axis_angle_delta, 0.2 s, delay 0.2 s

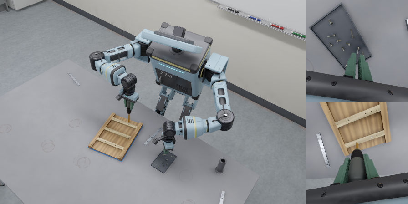R 439 -136 955, -1 0 -100, 0 -100 0, 31. L 515 178 807, 0 0 -100, -76 -65 0, 8. Base. Camera 1486 517 2212, -65 -30 -70, -48 87 7

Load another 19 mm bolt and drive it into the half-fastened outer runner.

right position: 0.0 0.0 -0.2; gripper: 0.0
left position: 0.0 0.0 0.0; rotation: -0.87 0.22 -0.44 0.1; gripper: 0.9
base: 0.0 0.0 0.0
